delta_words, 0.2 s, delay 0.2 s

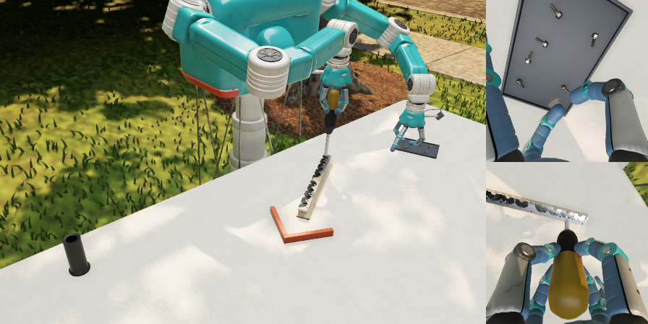R 261 511 1121, 0 100 1, 80 -1 60, 26, tips 0 -19 123, 20 0 123, 0 21 123, -19 0 123. L 568 708 1265, 0 100 0, 68 0 -74, 13, tips 0 13 111, 96 0 108, 0 -13 111, -96 0 109. Base. Camera 734, 0 53 85, 100 0 0

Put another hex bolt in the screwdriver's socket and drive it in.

R up 1 close 15t499524487i471499482m494465476r533500477 L left 1 down 5 away 1 tipaway 0 close 2t500499500i500500500m500501500r500500500 B500500500
